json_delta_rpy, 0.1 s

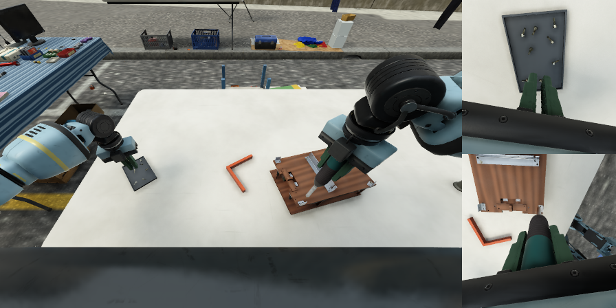R 376 -238 272, 0 -1 -100, -86 -51 0, 33. L 525 387 68, -4 -7 -100, 37 -93 5, 8. Base. Camera 158 0 606, 62 0 -78, 0 -100 0

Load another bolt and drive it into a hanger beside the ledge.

{"right": {"grip": 0.01}, "left": {"position": {"x": 1.5, "y": 7.5, "z": -8.3}, "rotation": {"roll": 0.9, "pitch": -0.9, "yaw": -2.8}}}
